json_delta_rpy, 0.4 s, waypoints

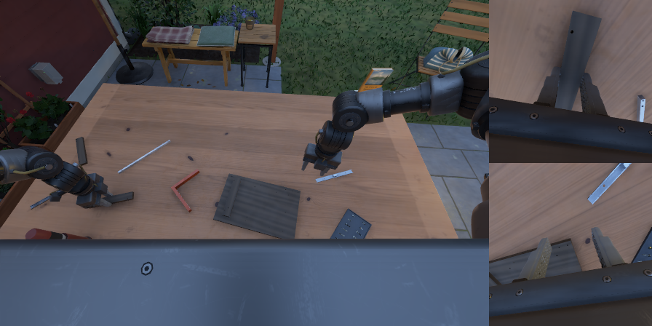R 450 -260 113, 0 -1 -100, -34 -94 1, 59. L 364 540 26, 0 0 -100, 97 22 0, 29. Base. Head 0 60. Camera 117 0 742, 50 0 -87, 0 -100 0

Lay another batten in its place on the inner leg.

{"right": {"position": {"x": -0.2, "y": -0.4, "z": 0.0}}, "left": {"position": {"x": 0.4, "y": 1.0, "z": 33.1}, "rotation": {"roll": 0.1, "pitch": 0.1, "yaw": 0.0}, "grip": 0.15}, "base": {"forward": -0.1, "left": 0.0, "turn_left": 0.0}, "head": {"pan": 0.1, "tilt": -0.1}}
